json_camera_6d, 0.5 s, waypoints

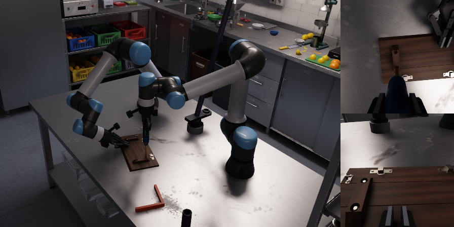R -252 168 1891, 78 37 51, 31 49 -82, 10. L -120 79 1706, -5 86 52, -26 -51 82, 32. Camera 1892, 5 -87 -50
{"right": {"position": [-0.252, 0.168, 1.891], "rotation": [0.548, -0.794, -0.264, 0.310, 0.486, -0.817], "gripper": 0.010}, "left": {"position": [-0.120, 0.079, 1.706], "rotation": [-0.963, 0.098, -0.250, -0.265, -0.508, 0.820], "gripper": 0.032}}

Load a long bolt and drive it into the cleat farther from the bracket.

{"right": {"position": [-0.252, 0.172, 1.893], "rotation": [0.548, -0.793, -0.265, 0.310, 0.487, -0.817], "gripper": 0.010}, "left": {"position": [-0.120, 0.084, 1.708], "rotation": [-0.963, 0.098, -0.250, -0.265, -0.507, 0.820], "gripper": 0.023}}
